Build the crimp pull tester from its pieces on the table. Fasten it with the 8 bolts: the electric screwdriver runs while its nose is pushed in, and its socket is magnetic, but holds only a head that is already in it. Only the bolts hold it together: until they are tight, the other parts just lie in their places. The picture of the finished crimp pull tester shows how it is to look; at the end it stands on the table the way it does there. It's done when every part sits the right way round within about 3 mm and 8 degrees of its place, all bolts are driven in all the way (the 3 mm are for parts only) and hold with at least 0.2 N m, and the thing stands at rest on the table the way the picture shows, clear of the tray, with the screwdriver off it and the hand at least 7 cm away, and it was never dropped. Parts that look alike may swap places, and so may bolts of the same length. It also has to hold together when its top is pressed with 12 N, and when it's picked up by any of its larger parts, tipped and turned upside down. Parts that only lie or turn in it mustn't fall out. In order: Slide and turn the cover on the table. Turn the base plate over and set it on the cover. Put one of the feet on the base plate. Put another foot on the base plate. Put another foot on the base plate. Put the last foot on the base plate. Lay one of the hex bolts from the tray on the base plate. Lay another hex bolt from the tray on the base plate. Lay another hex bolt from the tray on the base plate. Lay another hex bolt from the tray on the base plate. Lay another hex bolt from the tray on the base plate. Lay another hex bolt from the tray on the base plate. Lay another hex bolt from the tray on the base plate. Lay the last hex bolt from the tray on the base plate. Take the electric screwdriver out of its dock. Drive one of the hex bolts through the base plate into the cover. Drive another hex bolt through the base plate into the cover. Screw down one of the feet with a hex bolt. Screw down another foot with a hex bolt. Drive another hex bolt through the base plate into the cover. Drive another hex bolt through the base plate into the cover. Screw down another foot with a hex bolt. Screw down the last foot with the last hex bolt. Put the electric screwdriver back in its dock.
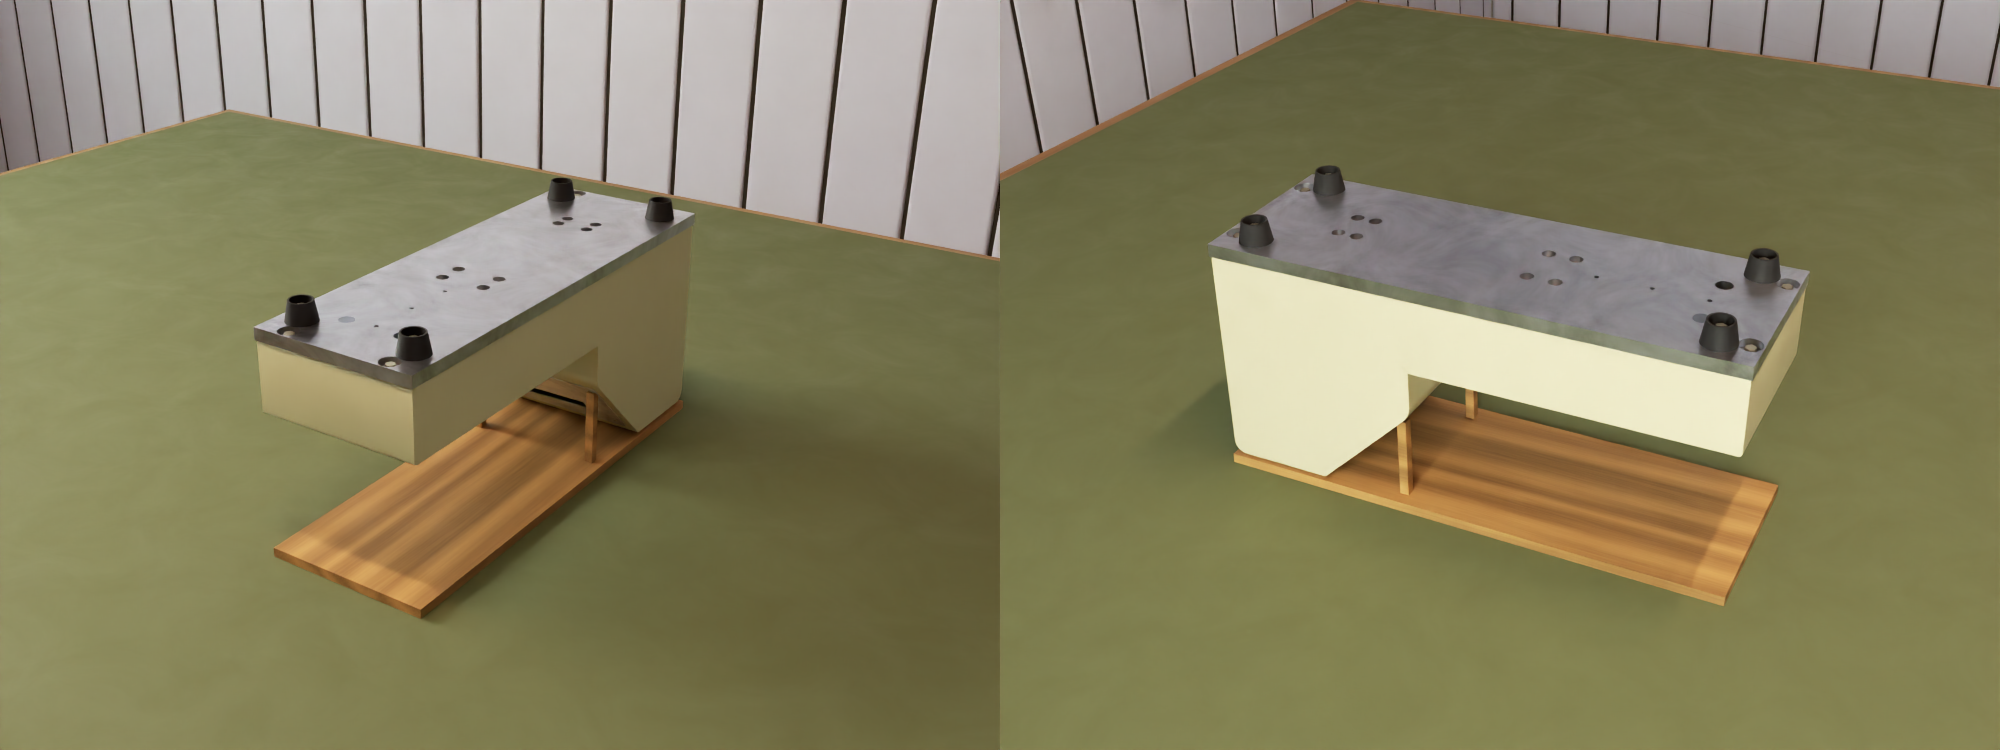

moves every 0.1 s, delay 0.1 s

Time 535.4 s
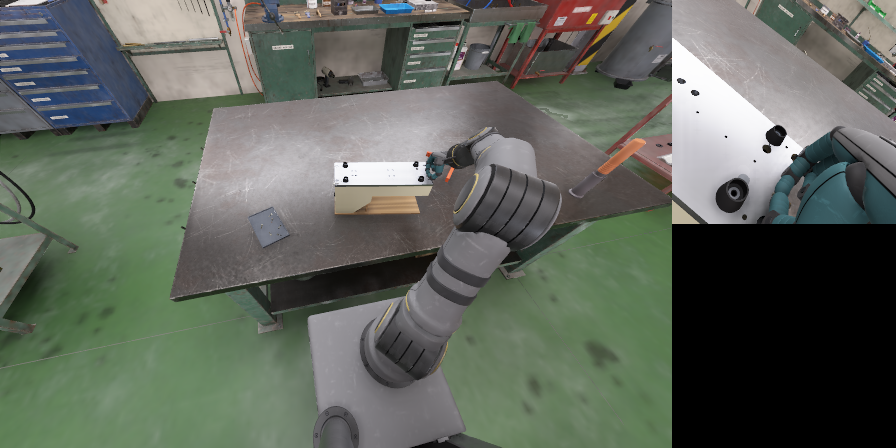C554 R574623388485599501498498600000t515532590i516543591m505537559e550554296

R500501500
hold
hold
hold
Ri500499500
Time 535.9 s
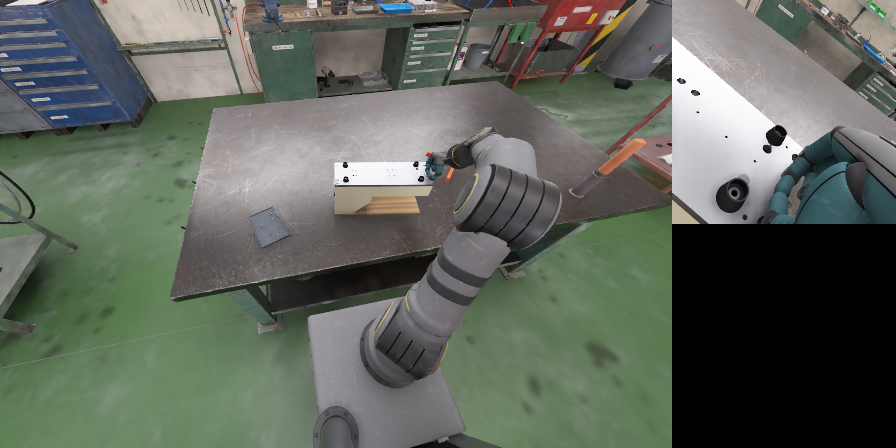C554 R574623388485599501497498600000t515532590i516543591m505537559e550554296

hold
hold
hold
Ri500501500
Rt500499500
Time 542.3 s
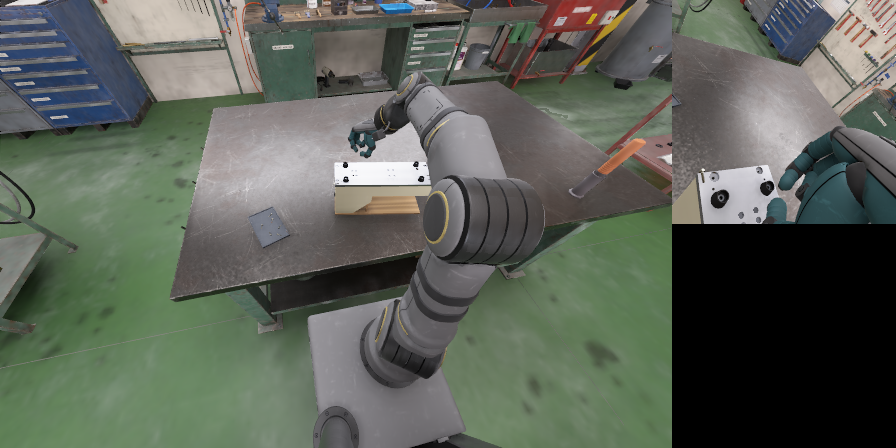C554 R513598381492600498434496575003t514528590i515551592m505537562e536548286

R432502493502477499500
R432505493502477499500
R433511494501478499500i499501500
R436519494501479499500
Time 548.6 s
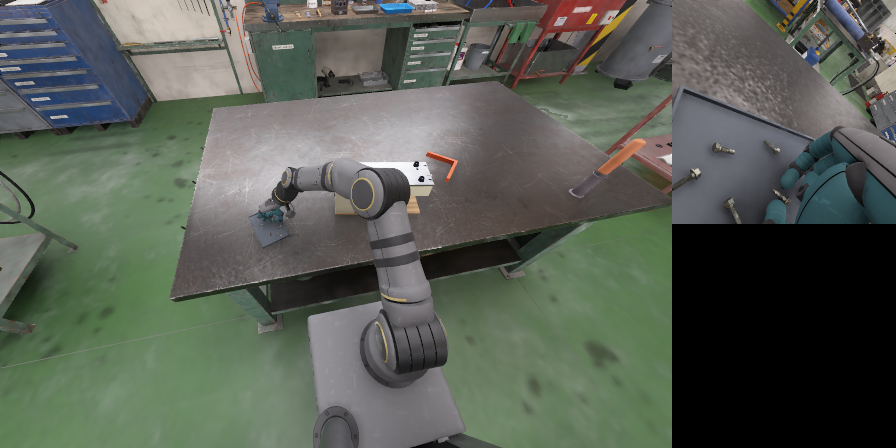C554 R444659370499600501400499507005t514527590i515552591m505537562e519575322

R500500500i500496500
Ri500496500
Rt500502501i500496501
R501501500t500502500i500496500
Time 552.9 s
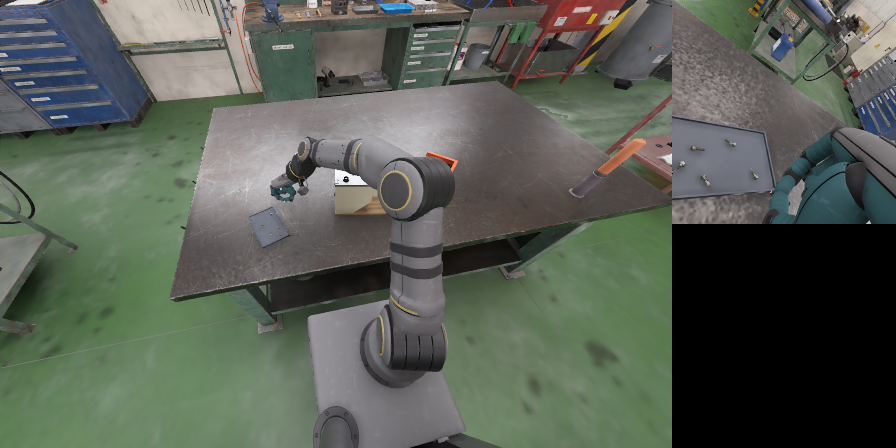C554 R461633373498600499403498524000t515533590i516544592m506538552e529560309

R549453510497516500500
R555460510497517500500
R560467510497519500500t500505497i501493496
R564478511497520500500
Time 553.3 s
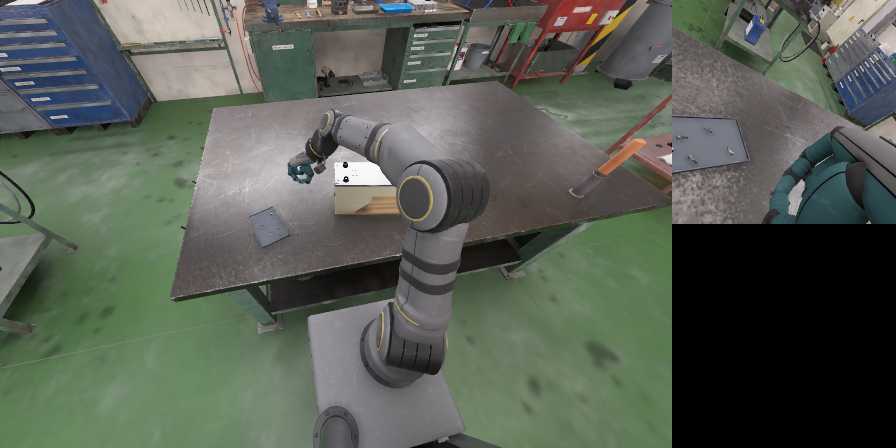C554 R476617376497600497409499541000t515533590i516544592m506538552e533554300

R565487512497521500500
R566494514496522500500
R568498514496522500500
R569500514496522501500
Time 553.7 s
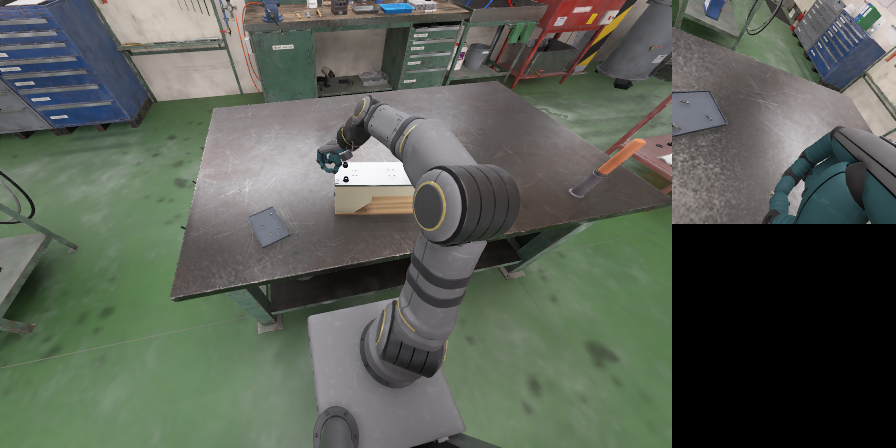C554 R500611380496600493423501564000t515533590i516544592m506538552e537551293

R570501513497522501500
R570501513497522500500
R570500513497522500500
R570501514497522500500
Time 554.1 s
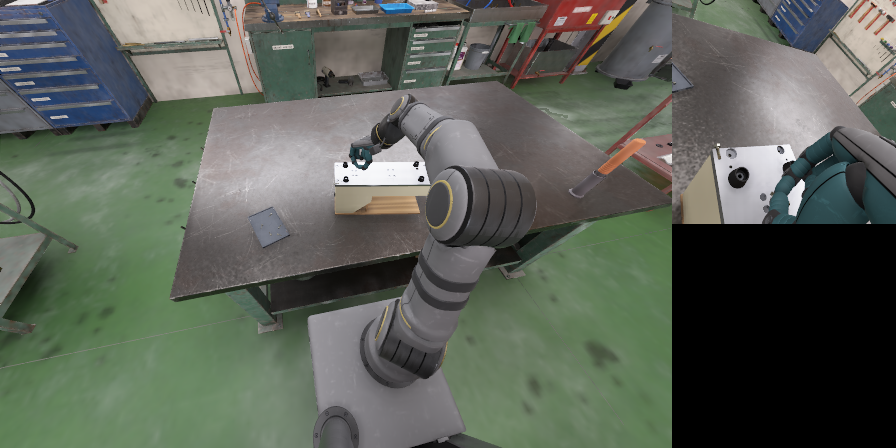C554 R519611383493599491438502579000t515533590i516544592m506538552e539551292

R570503514497522500500
R570505514497522500500
R570507513497522500500
R570509514497522500500
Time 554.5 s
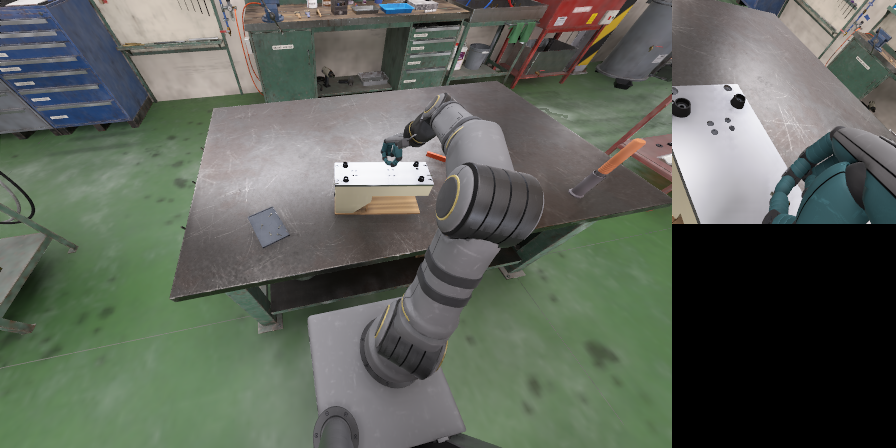C554 R542612388490599490460505591000t515533590i516544592m506538552e544552295

R569510514497522500500
R565513513497521500500
R559515511497519500500
R543518508498514500500
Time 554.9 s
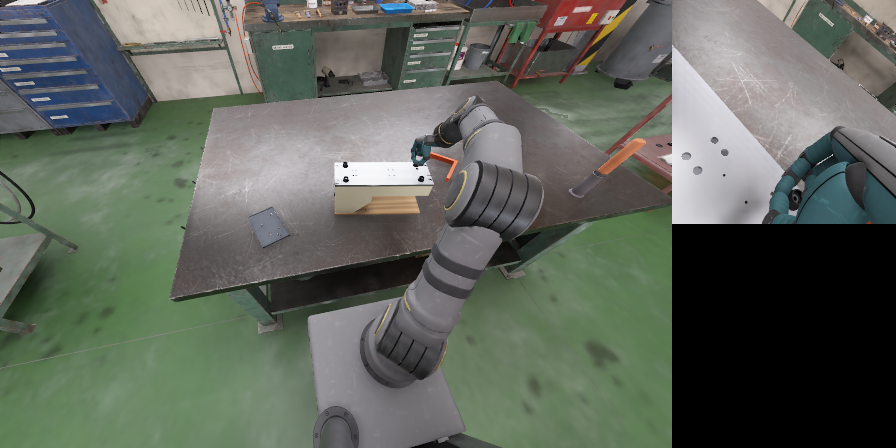C554 R564615392487598489483509598000t515533590i516543592m506538552e550557300

R526520504499509500500
R511516501
R504509500
R501504500
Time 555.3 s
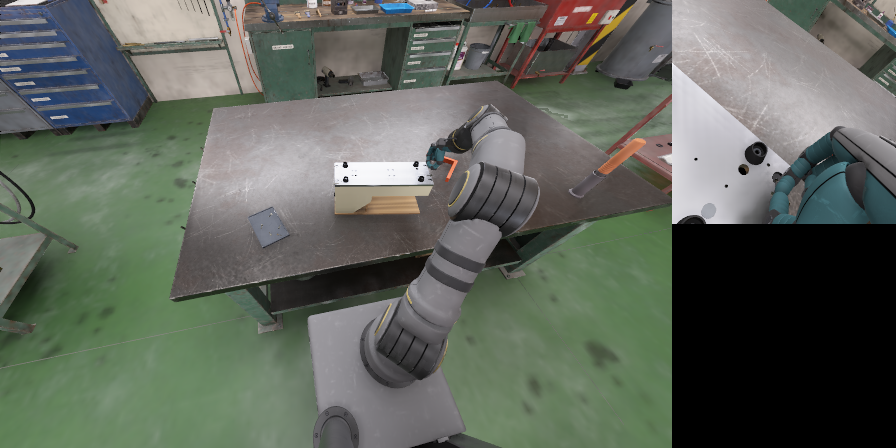C554 R575621394485598489496511599000t515533590i516543592m506538552e553560304

hold
hold
hold
Rt500505498
hold
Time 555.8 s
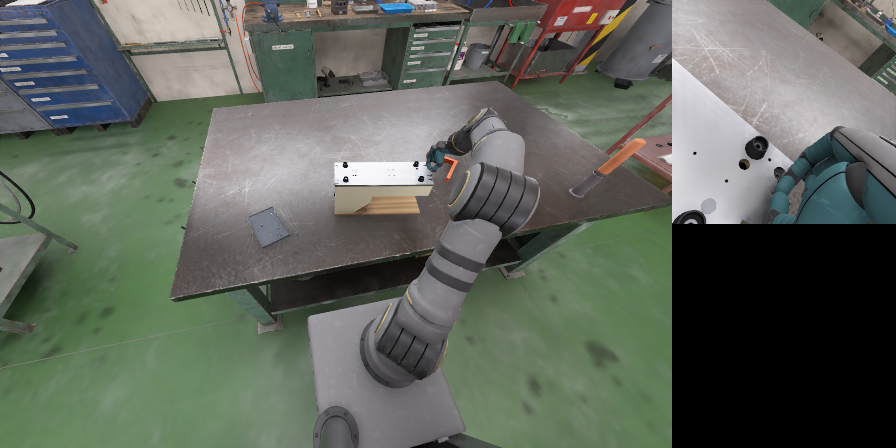C554 R575622394485598489496511599000t515533590i516543592m506538552e554560304

hold
Ri501494495
hold
hold
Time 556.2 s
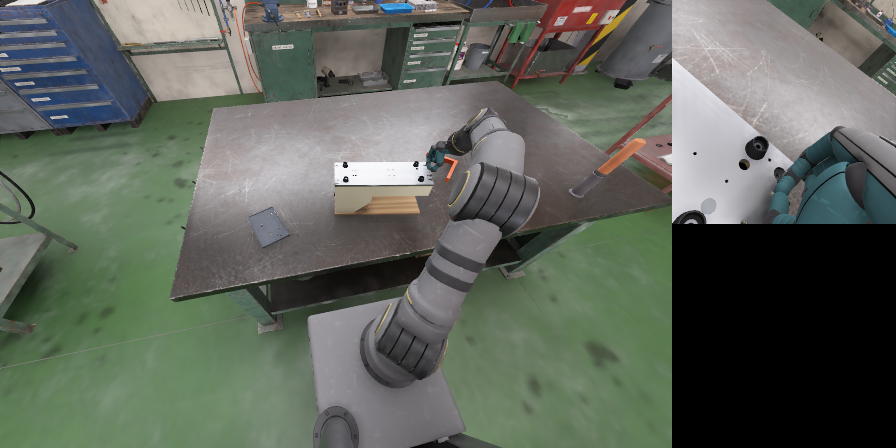C554 R575622394485598489496511599000t514533590i516544592m506538552e554560304

hold
R499500500
R498501500
R497501500
R498502500
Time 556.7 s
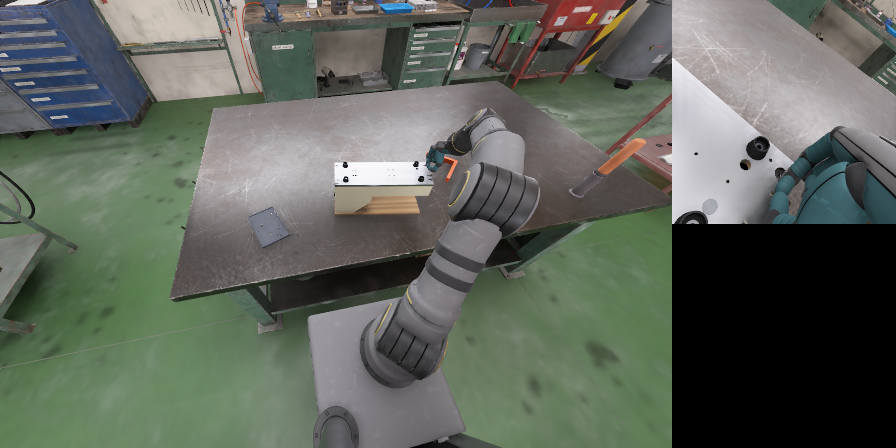C554 R575622394485598489496511599000t515533590i516544592m506538552e553560304

R499502500
R500503500
R500503500
R500503500
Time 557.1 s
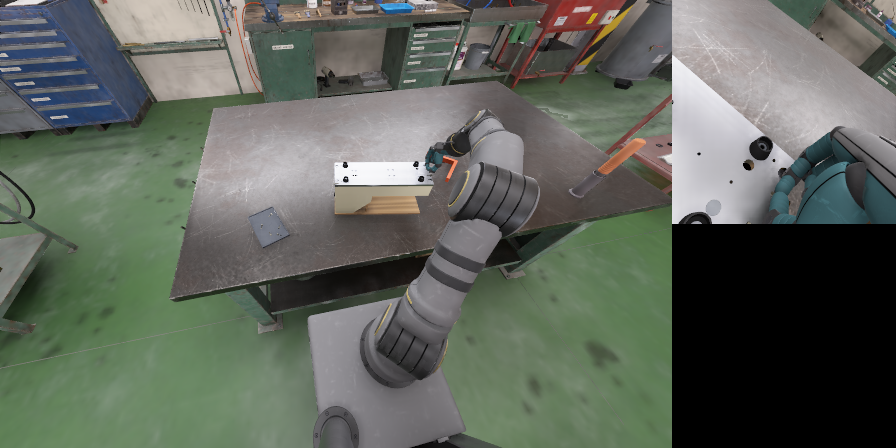C554 R575623394485598489496511599000t515533590i516544592m506538552e553560304

R500503500
hold
R500500500
hold
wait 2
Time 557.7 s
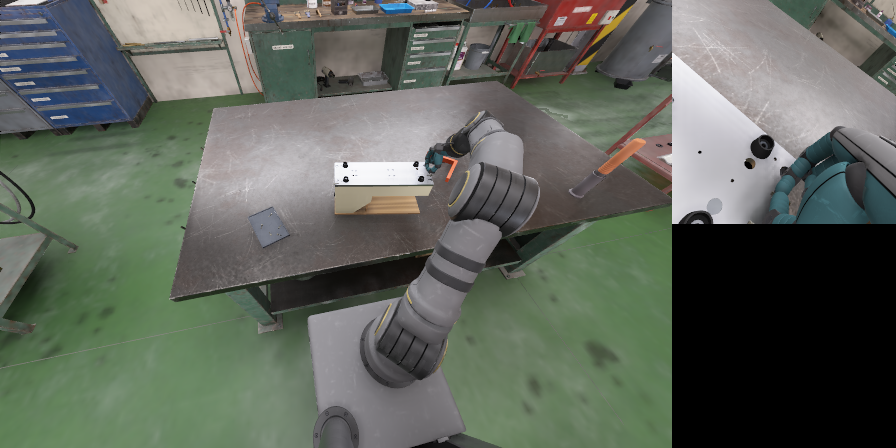C554 R575623394485598489496511599000t515533590i516544591m506538552e553560304

hold
Ri501493495
Rt500504499i501494496
Rt500503499i500495496
R500501500t501502500i498497498m500499501
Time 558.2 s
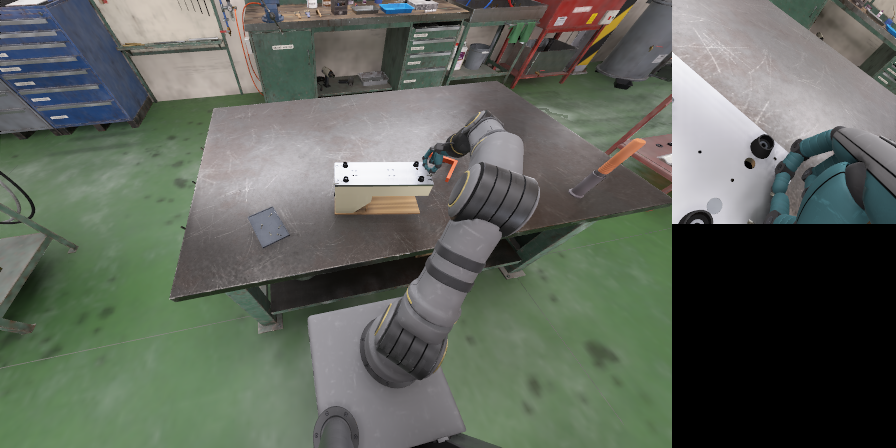C554 R575623393485598489496511599000t514533591i518543591m506538552e553560304

Rt502502499i500498499m500499502
Rt501502498i500499500m500499503
R499501500i500500501m500500503
Rt501502499m500500503
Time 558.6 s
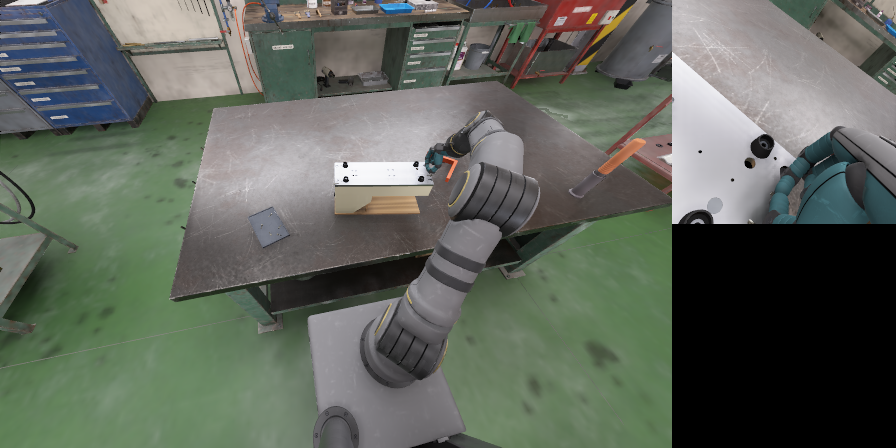C554 R575623393485598489496511599000t514533590i516542590m506537555e553560304

R497501500
Rm500499502
R496502500
R497501500m500500502
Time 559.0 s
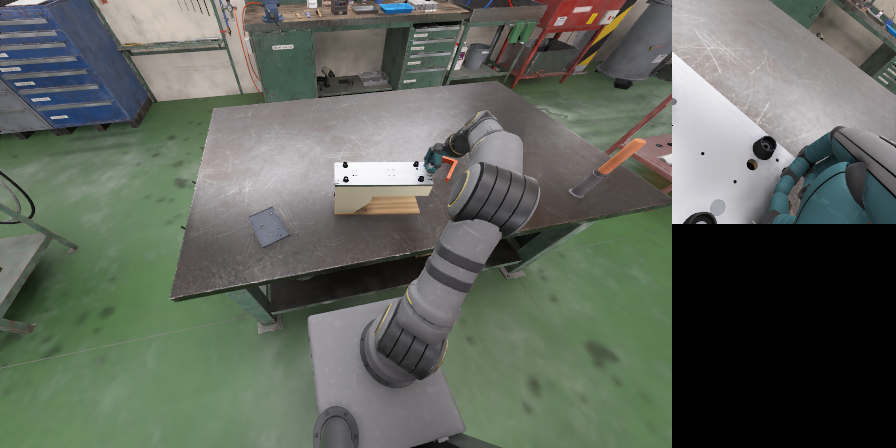C554 R574623393485598489496510599000t515533590i517542590m506536558e553560304

hold
hold
R500501501
R501501501
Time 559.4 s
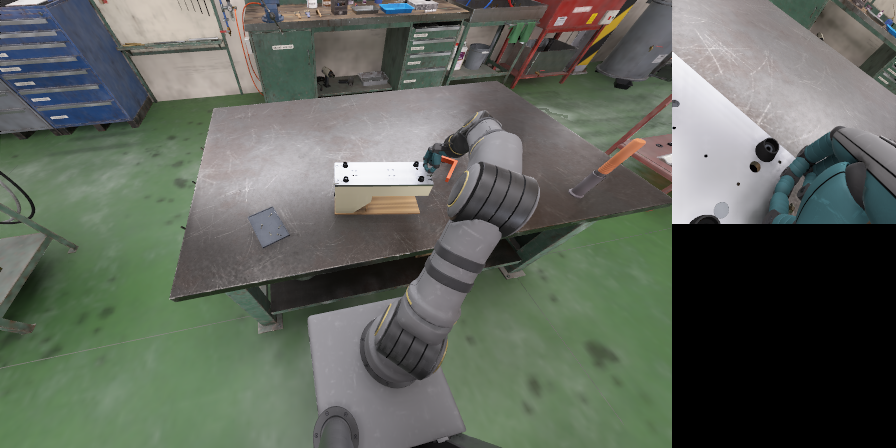C554 R574623393485598489496511599000t515533590i517542590m506537559e553560304

hold
hold
hold
hold
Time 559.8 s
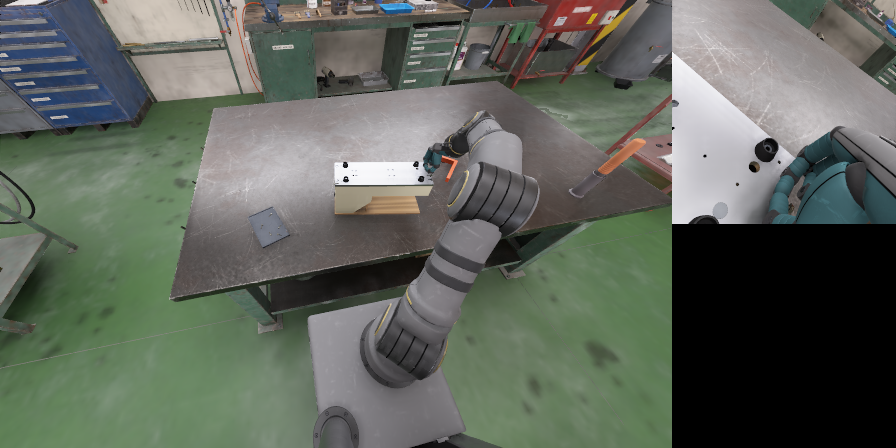C554 R574623393485598489496511599000t515533591i517542590m506537559e553560304

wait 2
Rt500501499i499501501m500500501
Rt500500499i499503501m500500502
Rt500498500i499505502m500500503
Ri499506501
Ri499506502
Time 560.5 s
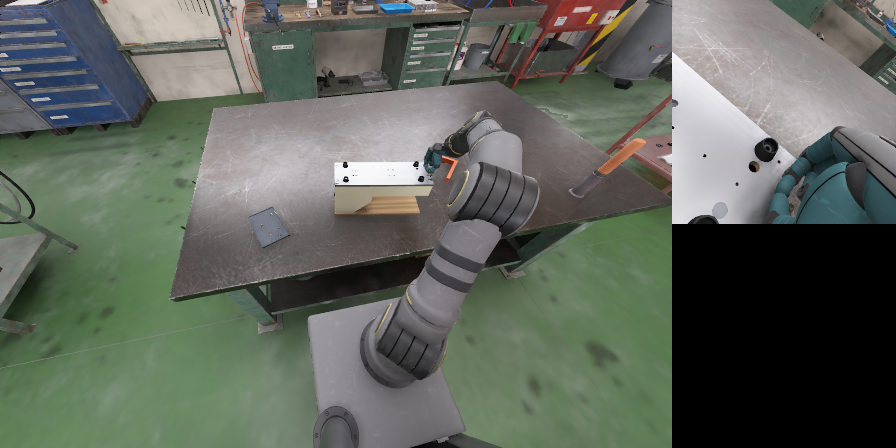C554 R574623393485598489496511599000t514532590i516544590m506537561e553560304

Rt500499500
R500499500i499504502
R500497500
R500494500t500498500i499505501
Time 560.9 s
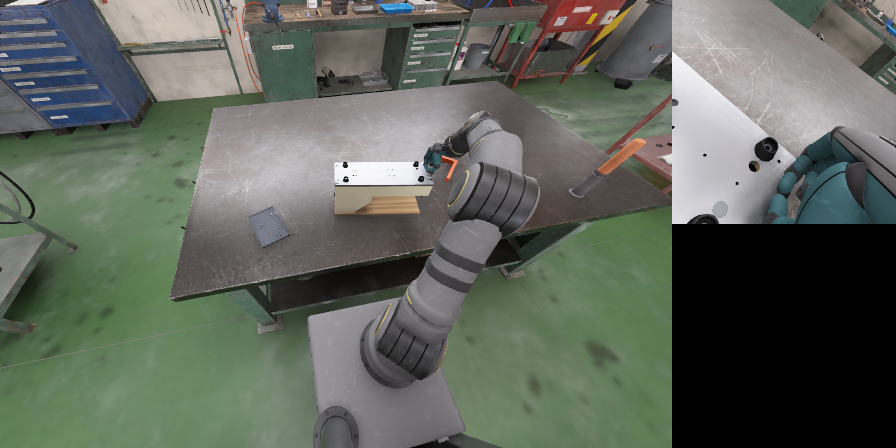C554 R574623393485598489496511599000t514531590i515548591m506537562e553560304

R500490500i499505501
R500489500t500498500i500502500
Ri500499499
R500496500i500498499
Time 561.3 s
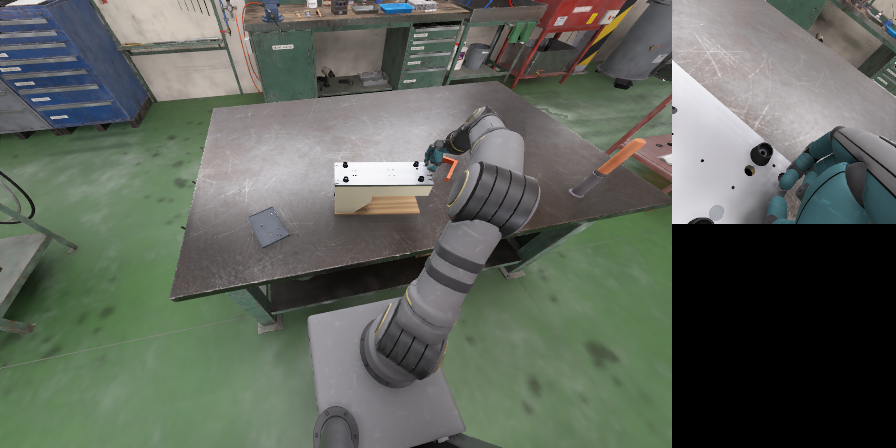C554 R574620393485598489496511599003t514529590i515552592m506537562e553559303

hold
Ri500499500
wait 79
R500499500
R499492498
R498482495
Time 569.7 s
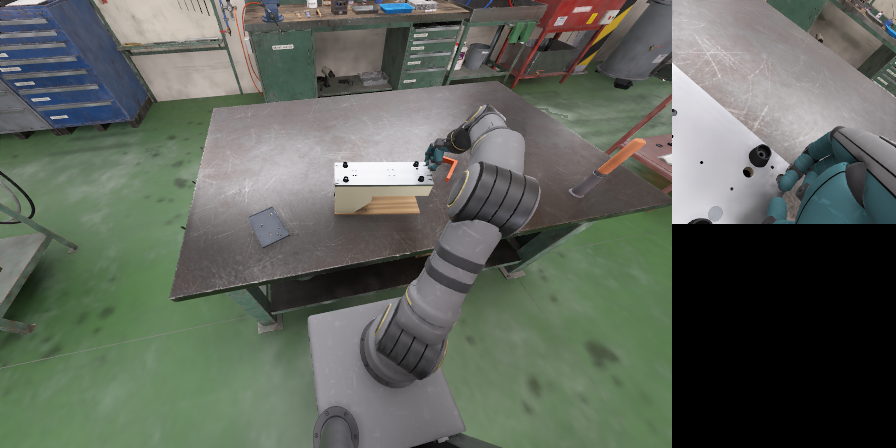C554 R574620393485598489496511599003t514529590i515550592m506537562e552559303

R495469490
R492459484
R490452480
R489449478
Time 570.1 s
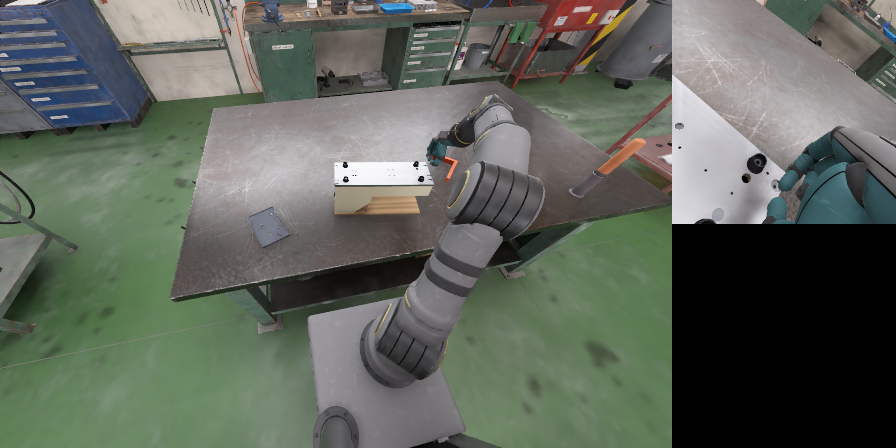C554 R572612390485598489496510599003t514529590i515550592m506537562e550557300

R488450478
R488453479
R490461483
R492470487
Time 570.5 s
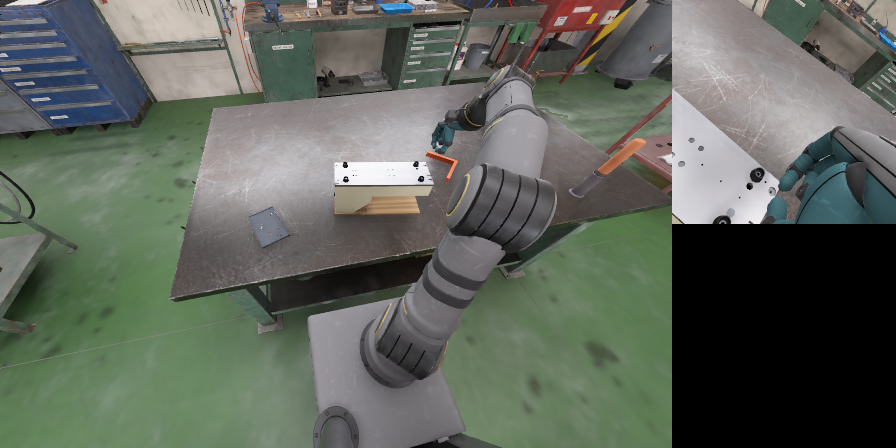C554 R568594382485598489497510599003t514529590i515550592m506537562e545551292

R495482493
hold
hold
hold
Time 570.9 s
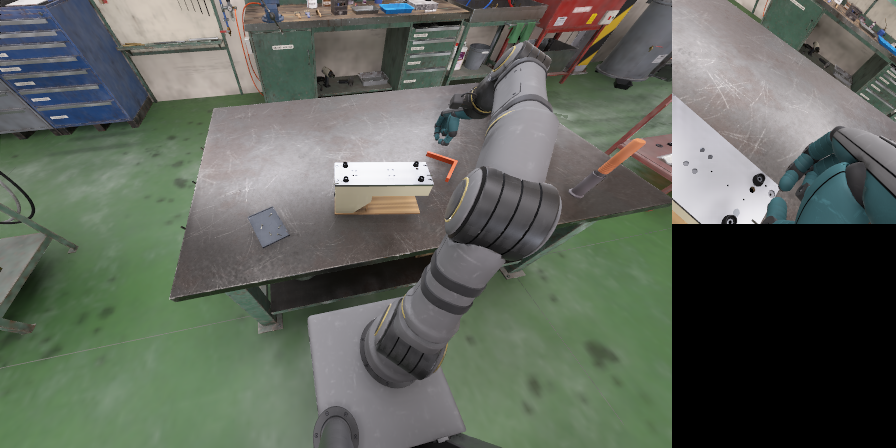C554 R567588380485598489497511599003t514529590i515550592m506537562e544551290

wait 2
B502498500
B511491500
B523482500
B533475500
